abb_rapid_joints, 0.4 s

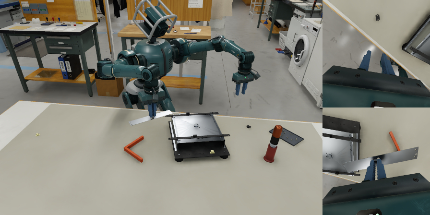R joints 116 47 -107 68 -75 100 29, 537 -361 218, 0 0 -100, -16 -99 0, 7. L joints 111 17 -117 46 -62 91 7, 614 196 181, 0 1 -100, -30 -95 0, 30. Torso joints 261. Base. Camera 1301 -856 822, -69 49 -53, 59 81 -2
T_ROB_R: MoveAbsJ [116.5,47.2,-106.5,68.4,-74.7,99.6,29.3], vmax, fine, tool0;
T_ROB_R: g_MoveTo 7.2;
T_ROB_L: MoveAbsJ [111.3,17.1,-116.6,46.1,-62.0,90.7,6.9], vmax, fine, tool0;
T_ROB_L: g_MoveTo 30.1;
Set_torso [260.7];
Set_base [0.0,0.0,0.0];

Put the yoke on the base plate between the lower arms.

T_ROB_R: MoveAbsJ [116.2,46.4,-106.3,68.3,-74.6,99.4,29.0], vmax, fine, tool0;
T_ROB_R: g_MoveTo 0.0;
Set_base [0.3,0.3,0.0];
